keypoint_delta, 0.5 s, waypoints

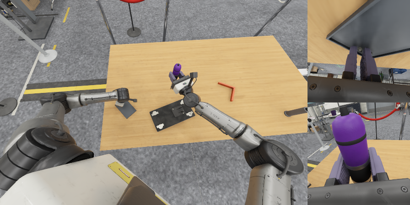R 114 464 351, -44 -3 90, 90 0 44, 36. L -265 733 290, -43 90 8, -16 1 -99, 11. Base. Head 34 68. Camera 1515, 0 93 37, 100 0 0

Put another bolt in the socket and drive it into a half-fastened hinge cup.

R500500500533499516469499484 L500500500502500508500500495
